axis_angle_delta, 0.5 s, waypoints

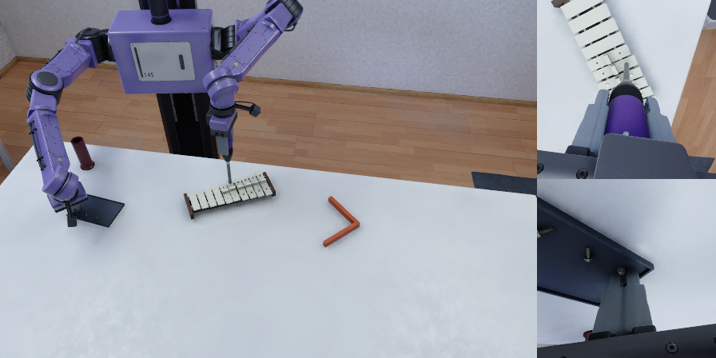R 578 -252 20, -38 -24 -89, 53 -85 0, 4. L 506 227 195, 0 -2 -100, -97 26 0, 37. Base. Camera 1466 341 1040, -70 1 -72, 2 100 -1

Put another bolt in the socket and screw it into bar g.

right position: 0.0 -0.1 -0.2; rotation: -0.49 -0.48 0.72 0.1; gripper: 0.1
left position: 0.0 0.3 0.1; gripper: 3.3
base: 0.0 0.0 0.0
